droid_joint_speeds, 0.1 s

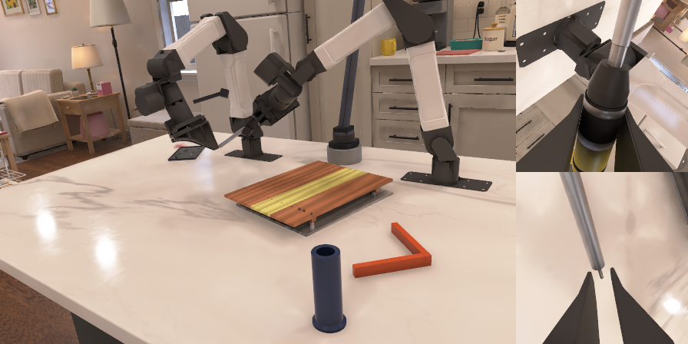R joints -4 5 108 72 67 23, 295 -233 106, -7 39 -92, 48 82 31, 16. L joints 66 11 109 13 41 -100, 162 -180 152, -50 -75 -44, 13 -57 81, 32. Camera 1110 585 411, -73 -60 -32, -61 79 -10

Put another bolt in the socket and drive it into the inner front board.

[0.00, 0.00, -0.04, 0.00, 0.00, 0.00, 0.79, 0.02, -0.01, 0.00, 0.04, 0.00, 0.00, 0.65]
